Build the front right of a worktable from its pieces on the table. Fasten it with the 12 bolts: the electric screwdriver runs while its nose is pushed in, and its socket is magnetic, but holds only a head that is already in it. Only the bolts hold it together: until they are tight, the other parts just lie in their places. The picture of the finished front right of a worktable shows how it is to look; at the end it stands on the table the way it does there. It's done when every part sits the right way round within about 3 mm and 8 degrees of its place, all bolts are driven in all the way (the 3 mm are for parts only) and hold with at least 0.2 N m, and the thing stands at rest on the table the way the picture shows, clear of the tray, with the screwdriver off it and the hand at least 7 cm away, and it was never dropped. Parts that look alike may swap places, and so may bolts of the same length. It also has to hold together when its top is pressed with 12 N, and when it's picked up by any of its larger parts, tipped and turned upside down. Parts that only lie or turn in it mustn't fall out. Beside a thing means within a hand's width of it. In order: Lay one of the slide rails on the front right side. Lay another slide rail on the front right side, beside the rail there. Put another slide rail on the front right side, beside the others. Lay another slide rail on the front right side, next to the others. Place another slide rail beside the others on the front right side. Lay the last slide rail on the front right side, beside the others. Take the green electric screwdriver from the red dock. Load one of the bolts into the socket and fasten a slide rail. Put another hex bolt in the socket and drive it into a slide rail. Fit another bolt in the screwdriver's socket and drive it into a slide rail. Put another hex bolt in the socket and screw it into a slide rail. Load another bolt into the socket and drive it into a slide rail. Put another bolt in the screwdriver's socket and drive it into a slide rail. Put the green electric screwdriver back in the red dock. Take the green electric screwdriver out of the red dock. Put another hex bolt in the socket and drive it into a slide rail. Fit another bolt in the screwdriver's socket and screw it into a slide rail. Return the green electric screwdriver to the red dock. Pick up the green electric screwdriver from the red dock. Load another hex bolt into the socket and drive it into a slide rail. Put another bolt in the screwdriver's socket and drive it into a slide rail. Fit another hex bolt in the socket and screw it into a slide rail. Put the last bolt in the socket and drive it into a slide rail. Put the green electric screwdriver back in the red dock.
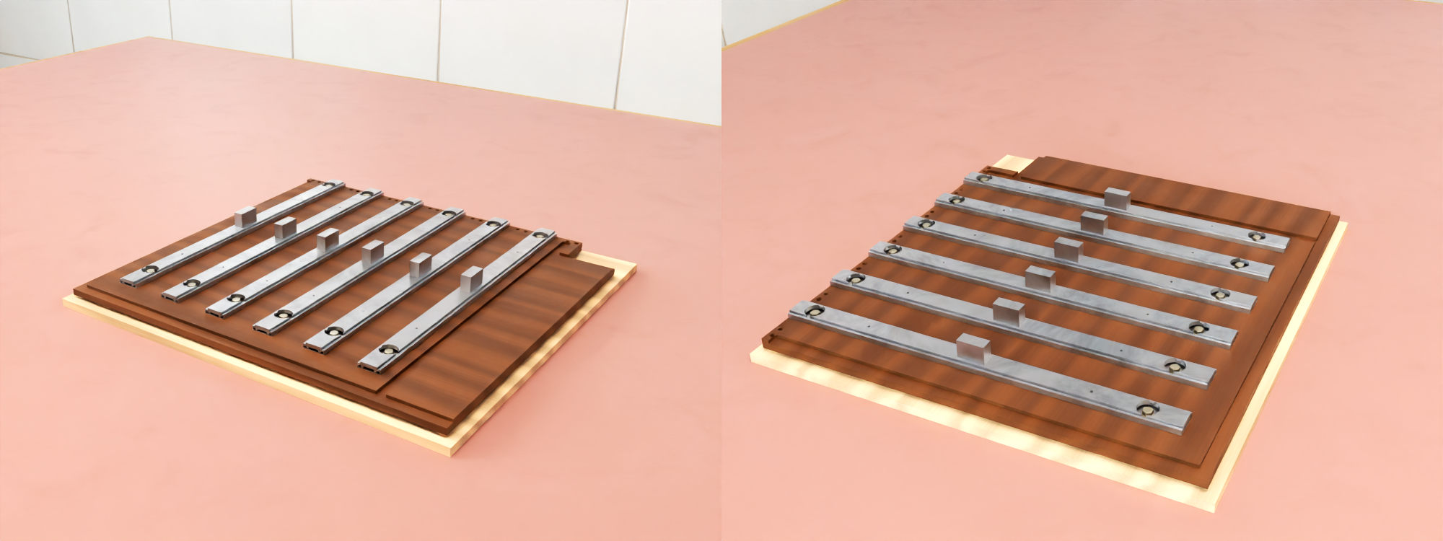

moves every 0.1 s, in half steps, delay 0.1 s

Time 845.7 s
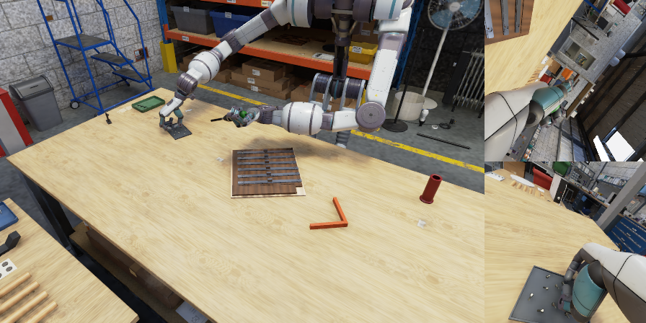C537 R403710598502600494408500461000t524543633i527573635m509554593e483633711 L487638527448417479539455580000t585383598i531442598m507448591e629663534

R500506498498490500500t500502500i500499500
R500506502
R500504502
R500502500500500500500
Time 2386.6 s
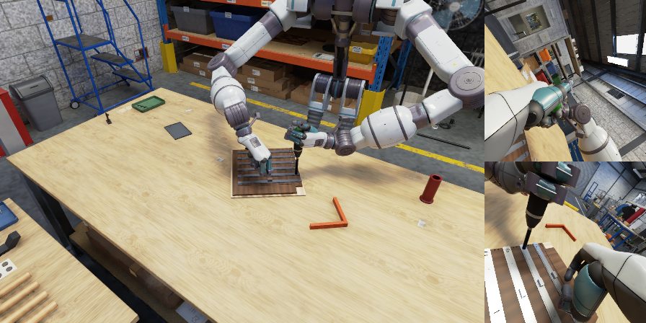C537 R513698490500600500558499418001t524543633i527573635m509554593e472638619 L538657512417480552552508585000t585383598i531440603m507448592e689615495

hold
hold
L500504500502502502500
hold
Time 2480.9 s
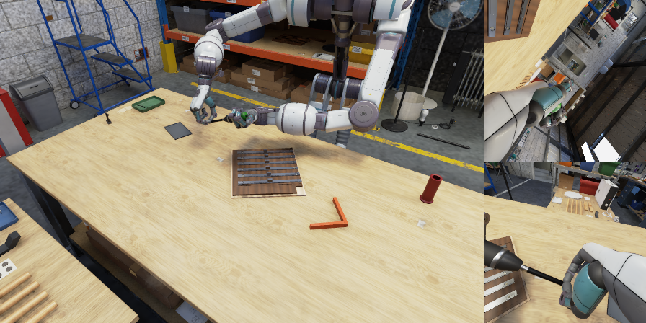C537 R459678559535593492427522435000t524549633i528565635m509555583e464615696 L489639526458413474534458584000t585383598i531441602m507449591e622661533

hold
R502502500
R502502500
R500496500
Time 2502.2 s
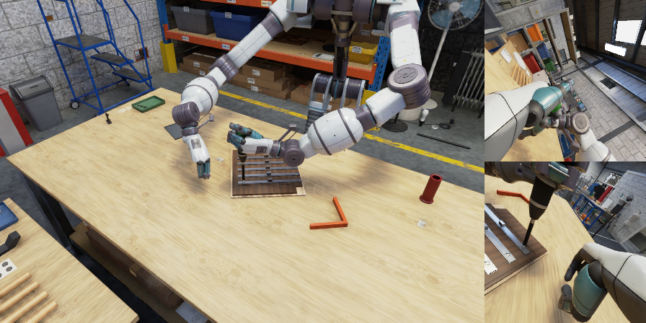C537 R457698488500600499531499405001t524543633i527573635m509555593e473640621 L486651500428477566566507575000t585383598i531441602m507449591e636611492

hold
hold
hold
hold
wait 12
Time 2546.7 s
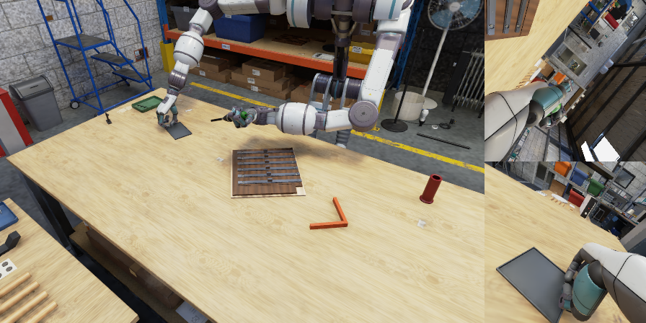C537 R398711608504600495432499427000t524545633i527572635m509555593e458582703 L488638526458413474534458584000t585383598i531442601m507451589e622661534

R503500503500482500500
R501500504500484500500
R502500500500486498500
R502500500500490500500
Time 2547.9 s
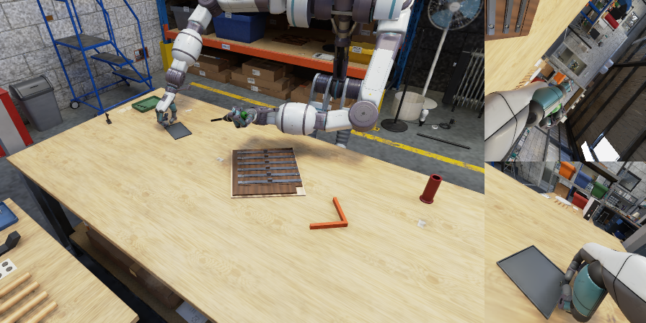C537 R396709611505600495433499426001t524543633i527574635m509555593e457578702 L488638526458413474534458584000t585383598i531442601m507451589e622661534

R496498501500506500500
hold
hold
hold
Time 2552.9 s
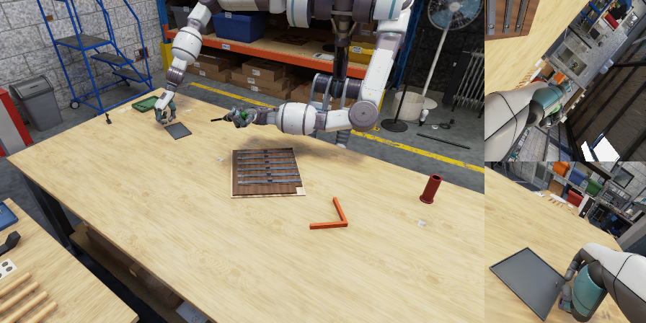C537 R394707612504600494430499429001t524543633i527574635m509555593e457576702 L488638526458413474534458584000t585383598i531442601m507451589e622661534

R475498526
R480500521
R488500513
hold
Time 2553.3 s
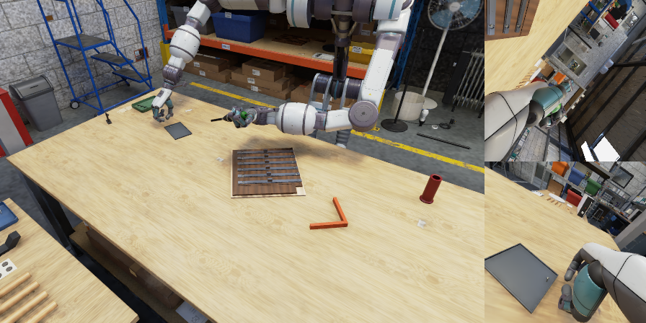C537 R390706617504600494430499429001t524543633i527574635m509555593e457573702 L488638526458413474534458584000t585383598i531442601m507451589e622661534

hold
hold
hold
hold
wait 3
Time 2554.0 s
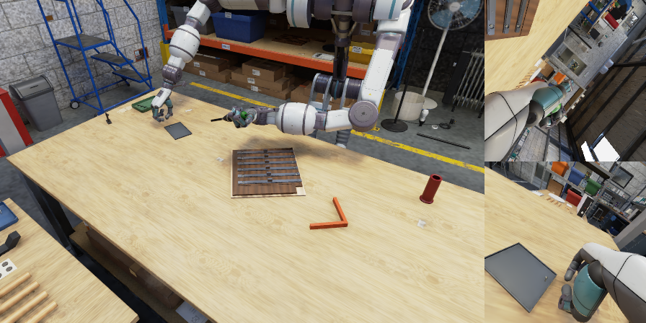C537 R390706617504600494430499429001t524543633i527574635m509555593e457573702 L488638526458413474534458584000t585383598i531442601m507451589e622661534

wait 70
R502486500
R504470501
R513464501504512491500e500460500
R524470499510526481500 Le499496496
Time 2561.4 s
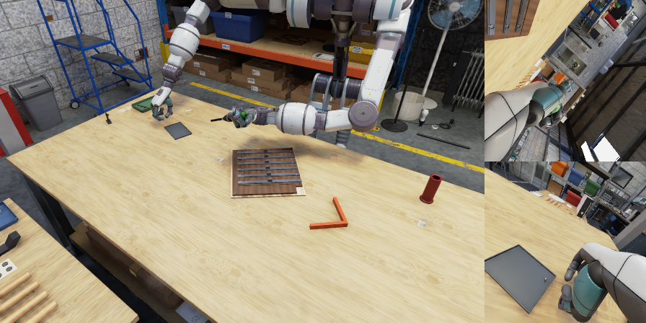C537 R390703617504600494430499429001t524543633i527574635m509555593e457569701 L488638526458413474534458584000t585383598i531442601m507451589e622661534

R530480497513538477500e500486502
R534498499515544476500 Le500506498
R525496492515548482500
R527506494515550486500
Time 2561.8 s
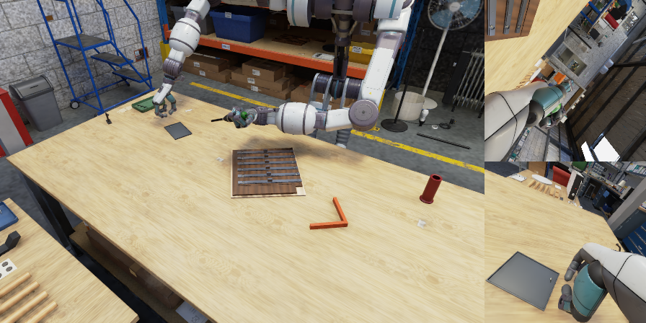C537 R396699617519598499415516449001t524543633i527574635m509555593e457565701 L488638526458413474535458584000t585383598i531442601m507451589e621660533

R518496488514552497500
R514496491511552506500
R512500489507552515500
R505498487505550521500
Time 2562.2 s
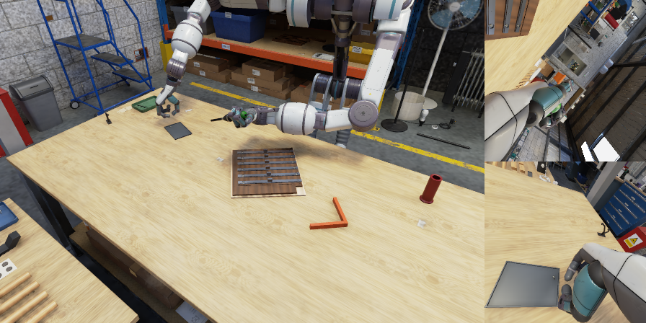C537 R401700616523597500404523486001t524543633i527574635m509555593e457571701 L488638526458413474534458584000t585383598i531442601m507451589e621661533

R502500483501548524500
R502504483498544527500
R501518485497534525500e505570493
R500538492498524517500
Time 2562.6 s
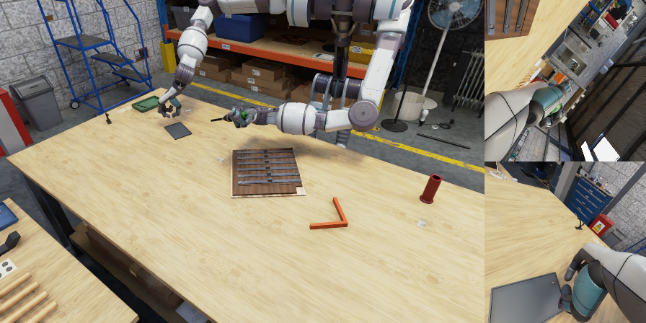C537 R401700612506600495403507522001t524543633i527574635m509555593e457581701 L488638526458413474534458584000t585383598i531442601m507451589e621661533

R501546494500512508500
R502542498501504504500
R502524498
R500508500
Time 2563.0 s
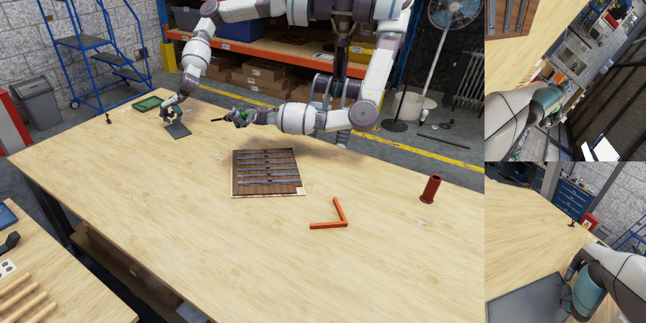C537 R401708611498600494406500533001t524543633i527574635m509555593e459594700 L488638526458413474534458584000t585383598i531442601m507451589e621661533

R500500500
hold
hold
hold
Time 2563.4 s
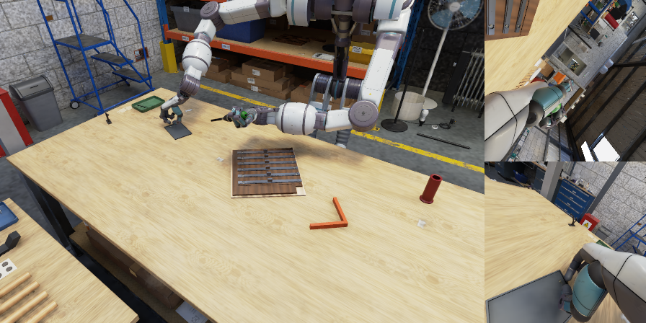C537 R401709611497600493406499533001t524543633i527574635m509555593e459596700 L488638526458413474534458584000t585383598i531442601m507451589e621661533

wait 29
R500500500
R492502492500508500500
R484504481500518500500
R488506482500522500500
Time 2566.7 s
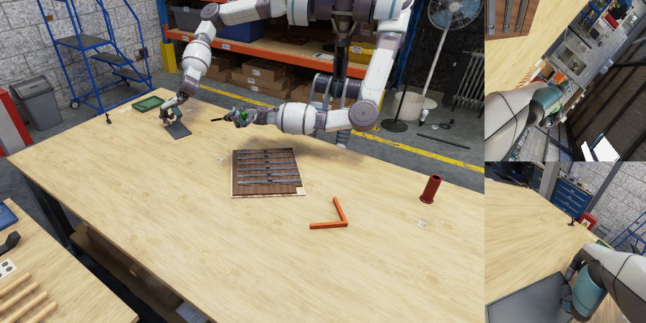C537 R399709610497600494407499537001t524543633i527574635m509555593e459597699 L488638526458413474534458584000t585383598i531442601m507451589e621661533

R496508493500522500500t500502500i500499500
R500506500500516502500m500500499
R502506502t500504499i500497499m500499497
Rt501505498i501495498m500499496
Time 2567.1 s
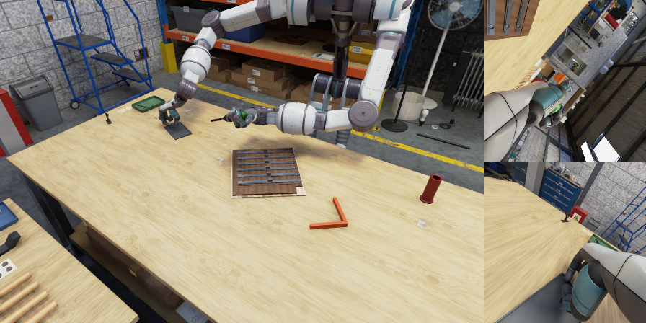C537 R398711608496600494413499549000t524545633i527573635m509555593e460606696 L488638526458413474534458584000t585383598i531442601m507451589e621661533

Rt500499500i500500501m500500501
R500500498500490500500t500498501i500501501
R502500498500476500500
R502500502500468500500
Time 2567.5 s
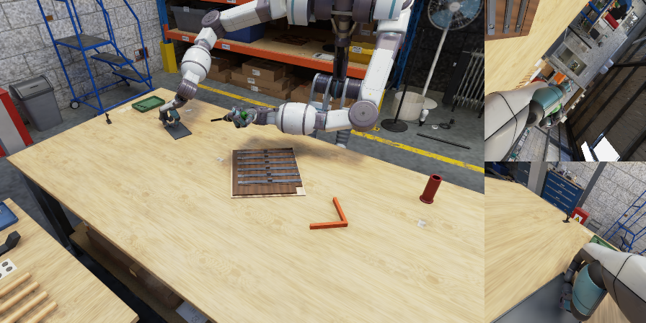C537 R399711608496600494410499544000t524545633i527572635m509554593e460606696 L488638526458413474534458584000t585383598i531442601m507451589e621661533

R502498502500468500500
R502498502500468500500
R504500501500468498500
R502500500498468498500
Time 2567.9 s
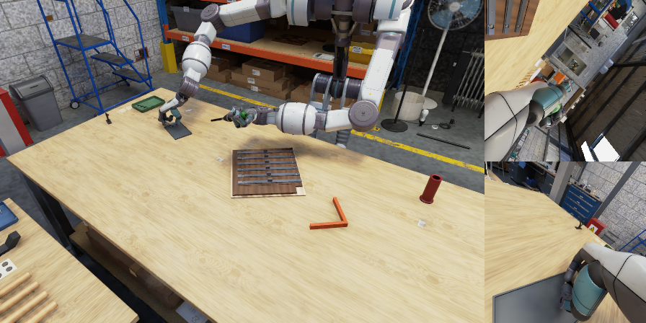C537 R399711608497600494402499521000t524545633i527572635m509555593e459599699 L488638526458413474534458584000t585383598i531442601m507451589e621661533

R502500500498468500500
R500498502498466500500
R502500500500466498500
R502500500500468500500
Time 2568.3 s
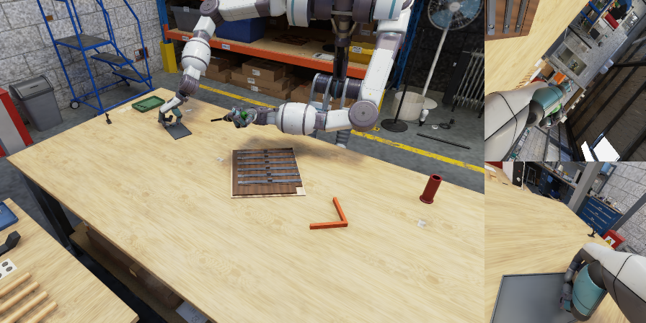C537 R399711608499600493400499497000t524545633i527572635m509555593e458591701 L488638526458413474534458584000t585383598i531442601m507451589e621661533

R504500501498468500500
R502498502498468500500
R502498502498470498500
R500498502500476498500
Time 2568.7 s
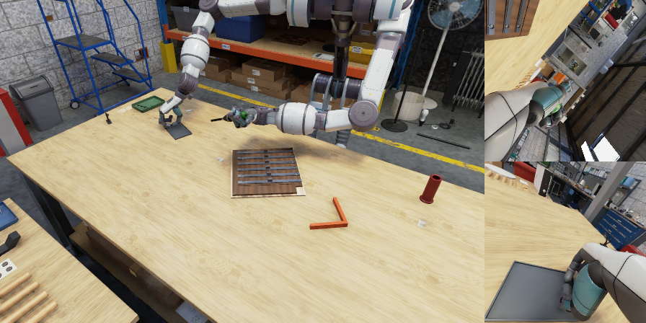C537 R400711608500600493404499473000t524545633i527572635m509555593e458585702 L488638526458413474534458584000t585383598i531442601m507451589e621661533

R500500502500484500500
R500502502500492500500
Rt500499500i500501500
R499494506498508500500t500498500i499502500
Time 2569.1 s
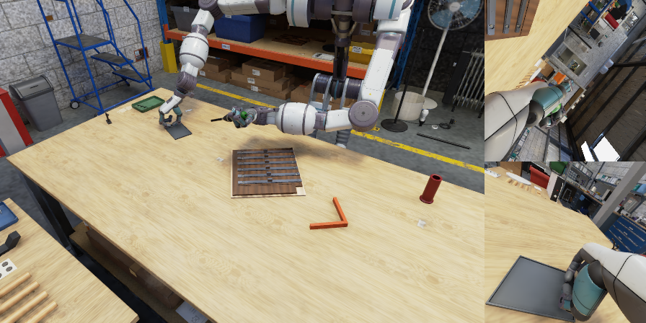C537 R400711608501600494407499463000t524545633i527572635m509555593e458582702 L488638526458413474534458584000t585383598i531442601m507451589e621661533

R499490513498518500500
R500488516500524500500i500501500
R503490516500526500500
R504494509500518500500
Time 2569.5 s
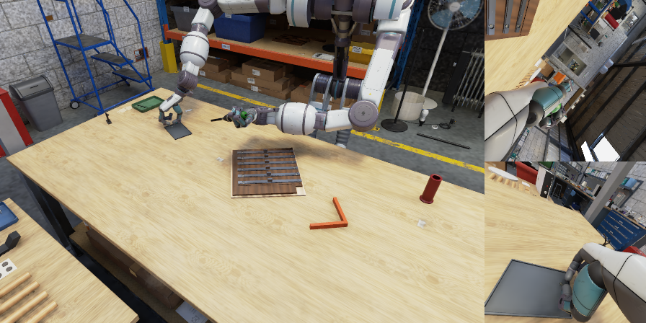C537 R400709611500600493403499476001t524543633i527574635m509555593e457580702 L488638526458413474534458584000t585383598i531442601m507451589e621661533

R501498504
hold
hold
hold
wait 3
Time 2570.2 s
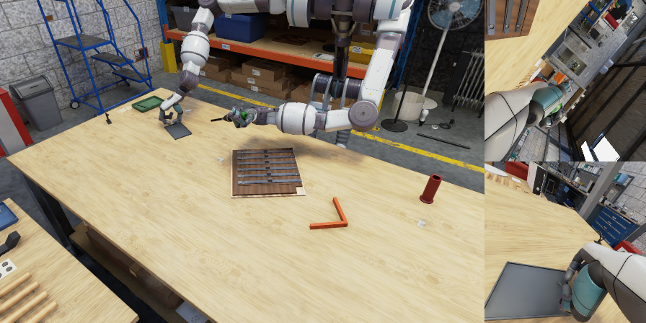C537 R400709612500600493402499481001t524543633i527574635m509555593e457580702 L488638526458413474534458584000t585383598i531442601m507451589e621661533

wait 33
R500502498
R499506494
R498508492
R498508492
R499510494
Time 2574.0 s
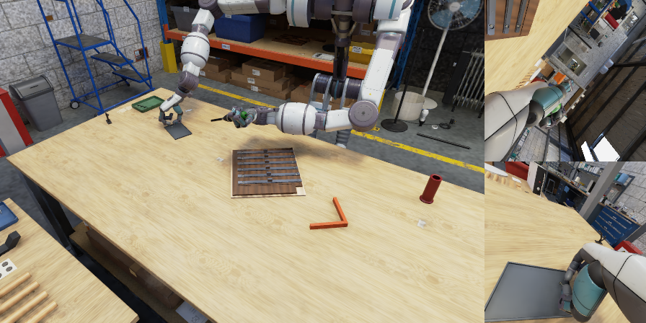C537 R400710610500600493402499481001t524543633i527574635m509555593e458582702 L488638526458413474534458584000t585383598i531442601m507451589e621661533

R501510496
R503510497
R502508500
R502510502
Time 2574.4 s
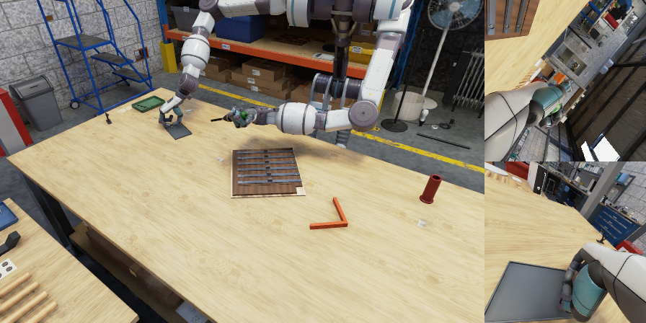C537 R400712609500600493402499481001t524543633i527574635m509555593e458585702 L488638526458413474534458584000t585383598i531442601m507451589e621661533

R500508502
R500500500
hold
Ri499500501
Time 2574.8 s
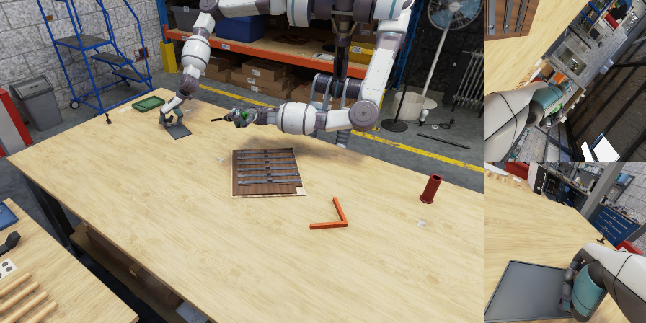C537 R400713609500600493402499481000t524543633i527574635m509555593e458586702 L489638526458413474534458584000t585383598i531442601m507451589e621661533

hold
hold
hold
hold
hold
hold
hold
Ri500501500
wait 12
Rt500500501
Ri499501501
hold
hold
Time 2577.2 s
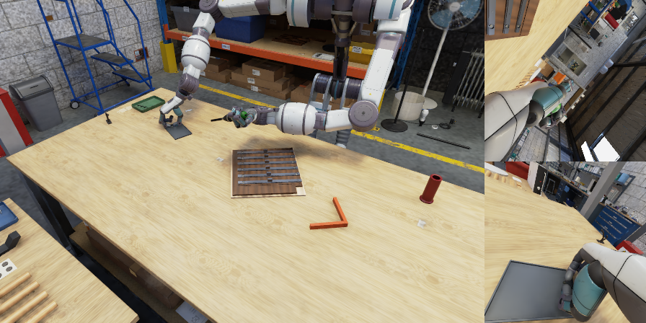C537 R400712609500600493402499481001t524543634i527574636m509555593e458586702 L488638526458413474534458584000t585383598i531442601m507451589e621661533

Ri499500500
hold
Ri500499500
hold
hold
hold
Rt501499500
R500502502i500501500
hold
Rt500499500
hold
Rt499499500
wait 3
Rt500503500i500497500
R500502500t500505500i500495500
hold
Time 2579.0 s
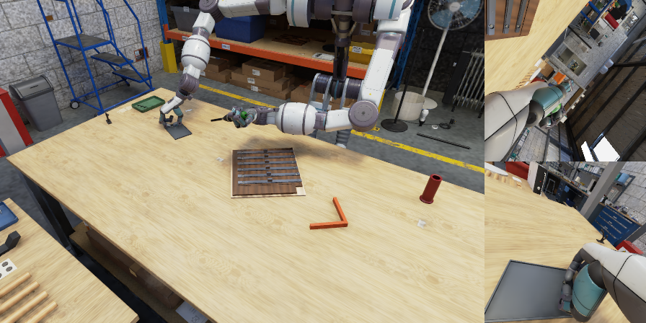C537 R400712610500600493402499481000t524544633i527572635m509555593e458586702 L488638526458413474534458584000t585383598i531442601m507451589e621661533

Rt500504500i501496500
R500504500t500503500i501496500
Rt500503500
Rt500499500i500501500
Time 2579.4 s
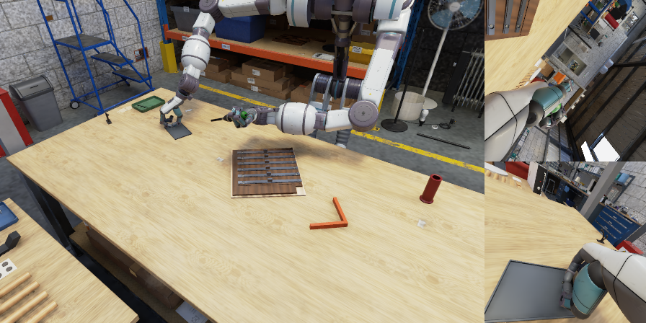C537 R400713610500600493402499481000t524548633i528567635m509555593e458586702 L488638526458413474534458584000t585383598i531442601m507451589e621661533

R500502502t500501499i500498499m500500497
Rm500499496
R500502500
Rm500500496
